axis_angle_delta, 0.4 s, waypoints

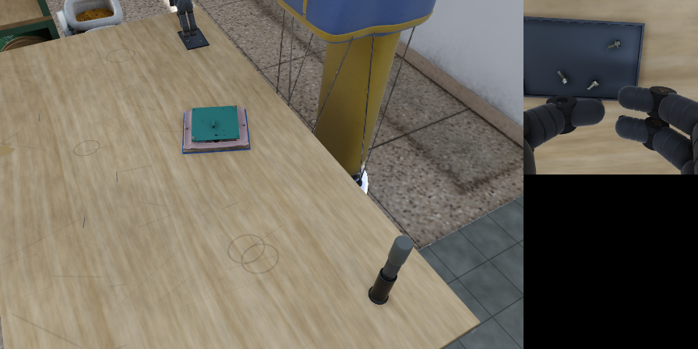R 419 -422 818, -1 1 -100, 9 100 1, 10, tips 0 -17 159, 15 16 160, -15 16 160. Base. Camera 896 1080 1696, -32 -58 -75, -88 48 1

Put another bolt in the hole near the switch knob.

position: -0.8 -2.5 -1.7; rotation: -0.07 -0.01 -1.00 11.2; gripper: 1.0; thumb: 0.0 0.0 0.0; index: 0.0 0.0 0.0; middle: 0.0 0.0 0.0
base: 0.0 0.0 0.0
